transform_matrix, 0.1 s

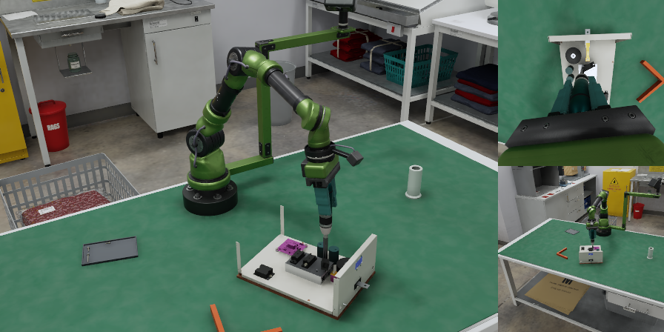R 489 95 209, 12 8 -99, 58 -81 1, 30. Camera 1417 -569 905, -79 40 -46, 47 88 -4
matrix: 0.804 0.581 0.124 0.489 0.575 -0.814 0.082 0.095 0.149 0.005 -0.989 0.209; gripper: 0.030

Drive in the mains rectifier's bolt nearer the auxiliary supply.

matrix: 0.804 0.582 0.121 0.488 0.575 -0.813 0.091 0.097 0.151 -0.003 -0.988 0.207; gripper: 0.000
